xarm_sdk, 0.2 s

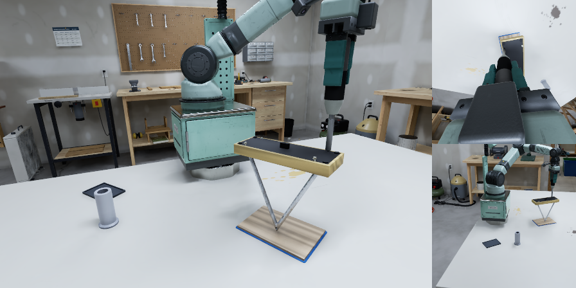R 456 97 344, 0 -1 -100, 48 -88 0, 33. Camera 816 -258 370, -91 30 -30, 33 94 -4
arm.set_servo_cartesian([456.1, 97.5, 343.7, 179.8, 0.4, 28.9])
arm.set_gripper_position(301)

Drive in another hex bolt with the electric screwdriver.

arm.set_servo_cartesian([455.2, 97.5, 338.9, 180.0, 0.8, 28.9])
arm.set_gripper_position(0)
